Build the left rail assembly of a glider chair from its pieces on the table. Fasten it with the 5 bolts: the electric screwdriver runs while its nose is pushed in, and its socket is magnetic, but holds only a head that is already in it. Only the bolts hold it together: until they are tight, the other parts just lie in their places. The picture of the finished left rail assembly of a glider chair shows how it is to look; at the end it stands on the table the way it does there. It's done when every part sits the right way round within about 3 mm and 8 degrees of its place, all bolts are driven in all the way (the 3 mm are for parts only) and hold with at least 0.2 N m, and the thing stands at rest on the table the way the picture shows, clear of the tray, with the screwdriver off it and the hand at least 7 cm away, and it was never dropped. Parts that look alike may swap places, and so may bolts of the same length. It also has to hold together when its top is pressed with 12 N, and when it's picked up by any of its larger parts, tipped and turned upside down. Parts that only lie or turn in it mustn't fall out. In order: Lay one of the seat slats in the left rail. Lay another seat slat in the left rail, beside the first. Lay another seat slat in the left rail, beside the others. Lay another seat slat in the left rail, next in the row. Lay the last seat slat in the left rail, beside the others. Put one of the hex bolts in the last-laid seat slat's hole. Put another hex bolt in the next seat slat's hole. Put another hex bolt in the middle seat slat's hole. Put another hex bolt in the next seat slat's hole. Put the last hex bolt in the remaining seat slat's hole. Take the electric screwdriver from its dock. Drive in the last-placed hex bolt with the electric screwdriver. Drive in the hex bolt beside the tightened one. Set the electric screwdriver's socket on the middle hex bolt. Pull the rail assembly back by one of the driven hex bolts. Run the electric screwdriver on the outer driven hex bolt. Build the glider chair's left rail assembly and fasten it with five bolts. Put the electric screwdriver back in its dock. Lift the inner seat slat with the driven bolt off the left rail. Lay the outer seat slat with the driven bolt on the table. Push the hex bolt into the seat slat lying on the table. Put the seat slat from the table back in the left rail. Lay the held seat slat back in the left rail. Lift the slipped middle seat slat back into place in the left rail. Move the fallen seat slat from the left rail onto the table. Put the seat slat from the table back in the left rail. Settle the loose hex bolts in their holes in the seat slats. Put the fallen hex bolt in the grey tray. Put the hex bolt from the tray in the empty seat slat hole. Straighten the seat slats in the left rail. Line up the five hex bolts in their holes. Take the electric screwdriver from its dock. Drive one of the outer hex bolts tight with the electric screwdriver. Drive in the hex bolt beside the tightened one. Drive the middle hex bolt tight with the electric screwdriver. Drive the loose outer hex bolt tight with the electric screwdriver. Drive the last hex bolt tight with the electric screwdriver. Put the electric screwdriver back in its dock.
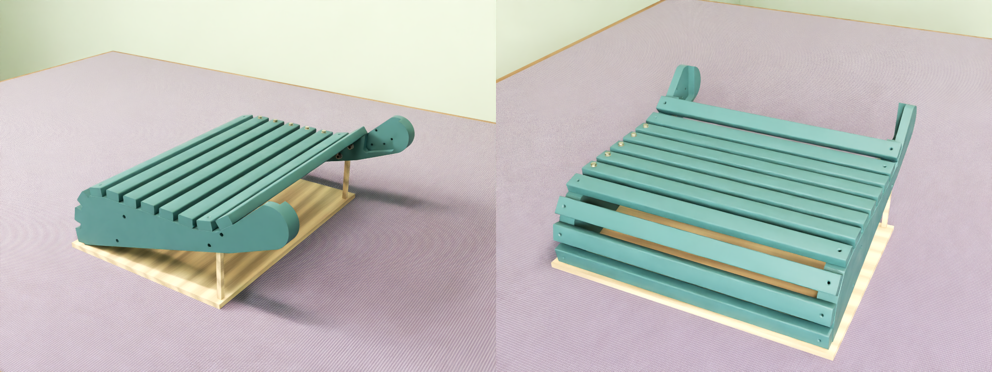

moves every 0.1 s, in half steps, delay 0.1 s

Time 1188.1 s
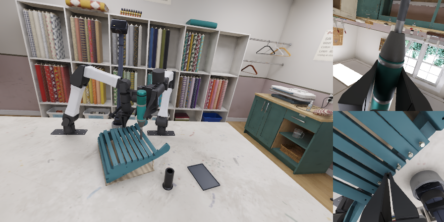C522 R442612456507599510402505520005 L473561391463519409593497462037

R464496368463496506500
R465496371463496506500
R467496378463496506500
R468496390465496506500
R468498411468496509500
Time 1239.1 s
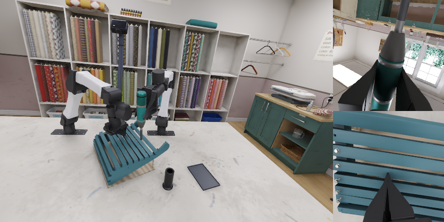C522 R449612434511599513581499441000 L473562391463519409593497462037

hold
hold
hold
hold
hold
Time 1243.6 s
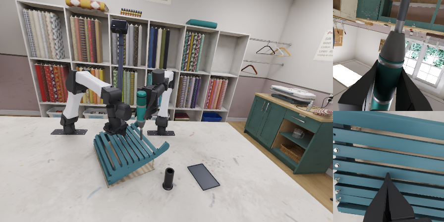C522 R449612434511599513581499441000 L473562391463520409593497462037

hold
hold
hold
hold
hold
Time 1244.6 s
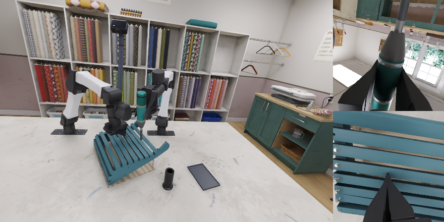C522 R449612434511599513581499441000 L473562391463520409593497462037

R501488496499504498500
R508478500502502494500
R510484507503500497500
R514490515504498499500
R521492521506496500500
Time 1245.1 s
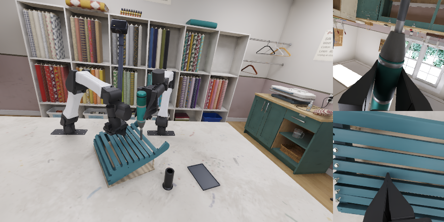C522 R449612434511598513580499440000 L473562391463520409593497462037

R527498522507496498500
R532506524507496498500
R529520523
R515532519507498504500
R503538511504500507500
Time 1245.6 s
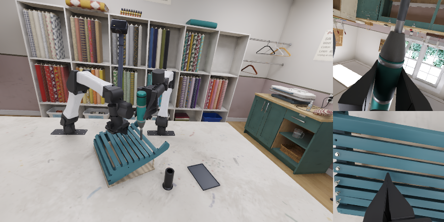C522 R452611436512598514582498442000 L473562391463520409593497462037

R495542503501500511500
R488548499498500514500
R482556497497500518500
R476562495496500522500
R470568495496500526500
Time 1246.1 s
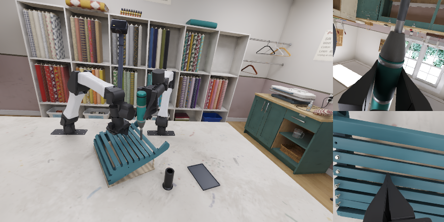C522 R452612437511598515582499443000 L473562391463520409593497462037

R466574496496500528500
R460580494497500532500
R456584495496500534500
R452590494496500536500
R450592494495500538500
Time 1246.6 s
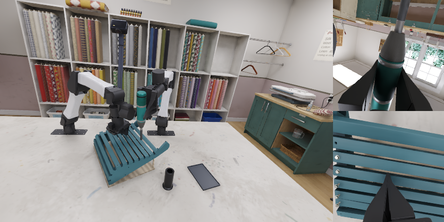C522 R452612437511598515582499443000 L473562391463520409593497462037

R450594494
hold
hold
hold
hold
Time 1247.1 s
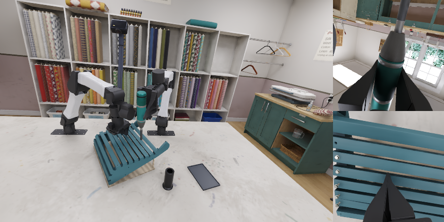C522 R452613437511598514582499443000 L473562391463520409593497462037

hold
hold
hold
hold
hold
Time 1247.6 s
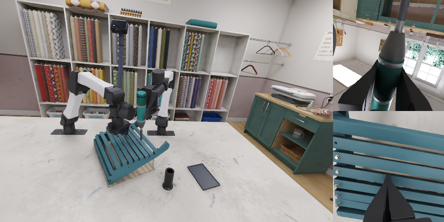C522 R452613437511598514582499443000 L473562391463520409593497462037

hold
hold
hold
hold
hold
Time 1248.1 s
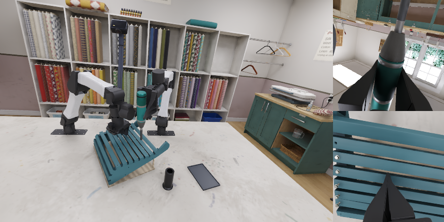C522 R452613437511598514582499443000 L473562391463520409593497462037

hold
hold
hold
hold
hold
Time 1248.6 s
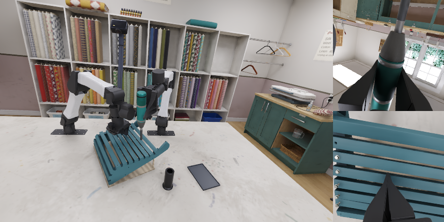C522 R452613437511598514582499443000 L473562391463520409593497462037

hold
hold
hold
hold
hold
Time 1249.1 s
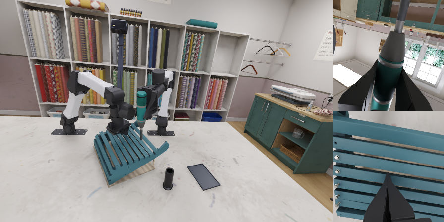C522 R452613437511598514582499443000 L473562391463520409593497462037

hold
hold
hold
hold
hold
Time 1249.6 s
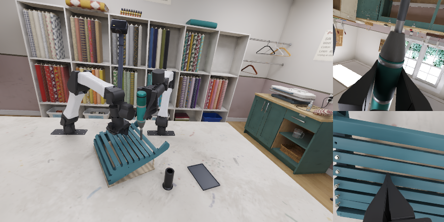C522 R452613437511598514582499443000 L473562391463520409593497462037

hold
hold
hold
hold
hold
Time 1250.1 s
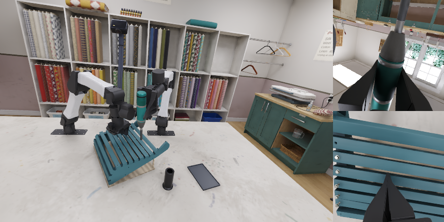C522 R452613437511598514582499443000 L473562391463520409593497462037

hold
hold
hold
hold
hold
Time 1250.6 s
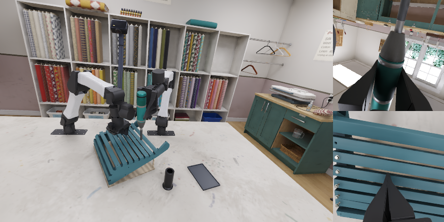C522 R452613437511598514582499443000 L473562391463520409593497462037

hold
hold
hold
hold
hold
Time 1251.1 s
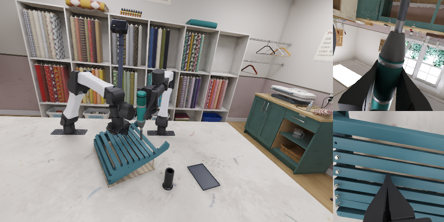C522 R452613437511598514582499443000 L473562391463520409593497462037

hold
hold
hold
hold
hold
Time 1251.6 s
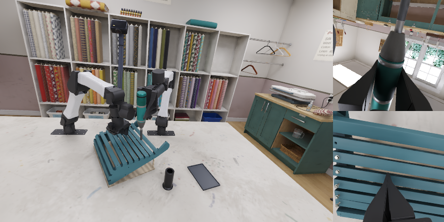C522 R452613437511598514582499443000 L473562391463520409593497462037

hold
hold
hold
hold
hold
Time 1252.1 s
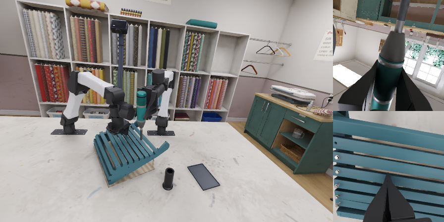C522 R452613437511598514582499443000 L473562391463520409593497462037

hold
hold
hold
hold
hold
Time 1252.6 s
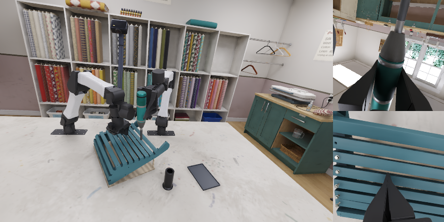C522 R452613437511598514582499443000 L473562391463520409593497462037

hold
hold
hold
hold
hold
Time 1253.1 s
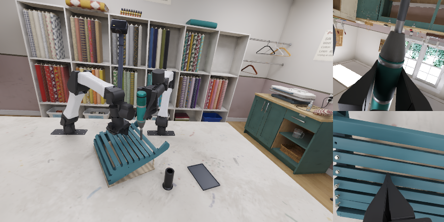C522 R452613437511598514582499443000 L473562391463520409593497462037

hold
hold
hold
hold
hold
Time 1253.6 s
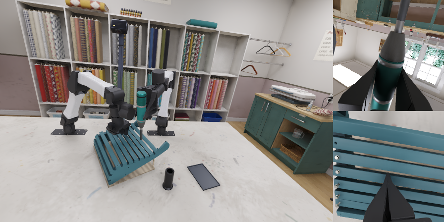C522 R452613437511598514582499443000 L473562391463520409593497462037

hold
hold
hold
hold
hold
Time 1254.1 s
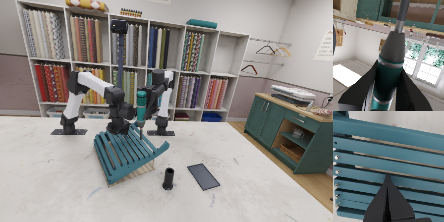C522 R452613437511598514582499443000 L473562391463520409593497462037

hold
hold
hold
hold
hold
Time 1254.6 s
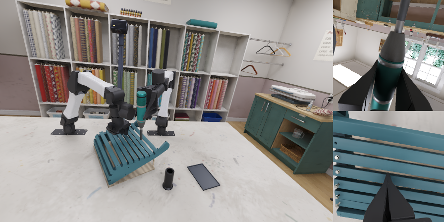C522 R452613437511598514582499443000 L473562391463520409593497462037

hold
hold
hold
hold
hold
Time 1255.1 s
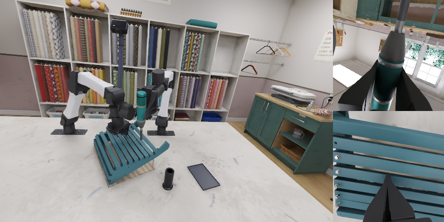C522 R452613437511598514582499443000 L473562391463520409593497462037

hold
hold
hold
hold
hold
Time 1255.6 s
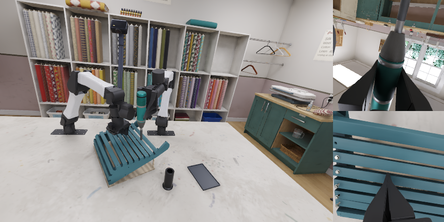C522 R452613437511598514582499443000 L473562391463520409593497462037

hold
hold
hold
hold
hold
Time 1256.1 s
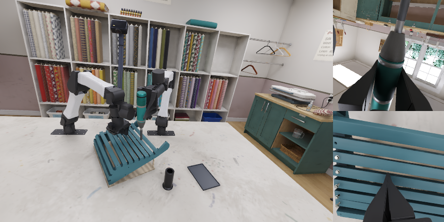C522 R452613437511598514582499443000 L473562391463520409593497462037

hold
hold
hold
hold
hold
